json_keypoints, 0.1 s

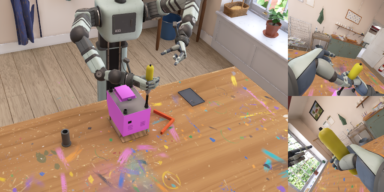R 679 -21 346, 2 100 5, 100 -2 0, 0, tips 11 47 97, 17 37 103, 4 32 100, -10 36 101. L 653 40 431, 23 -91 -34, -97 -24 0, 60, tips 13 11 103, 13 -87 104, 6 -36 62, -8 -34 56. Base. Camera 1753 -579 1218, -71 32 -63, 37 93 7
{"right": {"points": [676.9, -140.6, 340.1, 668.9, -20.6, 345.7, 688.9, -20.9, 345.8], "thumb": [11.5, 47.2, 96.9], "index": [17.4, 37.4, 102.8], "middle": [4.2, 32.4, 100.3], "ring": [-10.0, 35.9, 100.7]}, "left": {"points": [625.9, 149.1, 471.2, 614.3, 29.9, 430.7, 691.7, 49.2, 430.4], "thumb": [12.5, 10.6, 102.9], "index": [12.8, -87.3, 104.4], "middle": [5.7, -36.2, 61.7], "ring": [-8.2, -33.6, 55.6]}, "base": [0.0, 0.0, 0.000]}

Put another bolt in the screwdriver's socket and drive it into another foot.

{"right": {"points": [675.0, -140.7, 340.5, 666.8, -20.7, 345.7, 687.1, -21.0, 345.8], "thumb": [16.6, 64.1, 86.9], "index": [15.6, 21.9, 94.4], "middle": [4.6, 31.6, 99.6], "ring": [-9.8, 34.8, 100.1]}, "left": {"points": [625.9, 148.9, 471.2, 614.4, 29.7, 430.5, 691.8, 49.0, 430.3], "thumb": [12.6, 10.4, 102.7], "index": [13.4, -88.4, 103.7], "middle": [5.7, -37.1, 61.0], "ring": [-8.2, -33.6, 55.7]}, "base": [0.0, 0.1, 0.000]}
